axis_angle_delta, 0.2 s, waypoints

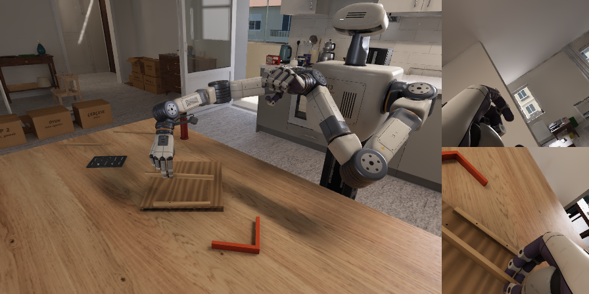R 702 -311 88, 1 0 -100, 68 74 1, 1, tips 15 38 125, 23 55 125, 6 54 126, -10 43 56, -21 42 51. L 506 -74 383, 86 -9 -50, -51 0 -86, 20, tips 17 -22 107, 17 -71 107, 6 -44 74, -10 -40 66, -22 -39 59. Base. Camera 1117 369 564, -63 -64 -43, -72 70 1

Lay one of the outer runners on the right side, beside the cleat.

right position: 2.1 2.4 -1.8; rotation: -0.34 0.20 -0.92 0.5; gripper: 0.0; thumb: 0.0 1.4 -0.5; index: -0.1 -0.7 -0.3; middle: 0.0 -0.7 -0.3; ring: 0.0 0.0 0.0; little: 0.0 0.0 0.0
left position: 0.1 0.0 0.0; rotation: 0.28 0.71 -0.65 0.2; gripper: 2.0; thumb: 0.0 -0.1 0.1; index: 0.0 0.0 0.0; middle: 0.0 0.0 0.0; ring: 0.0 0.0 -0.1; little: 0.0 0.0 0.0
base: 0.0 0.0 0.0
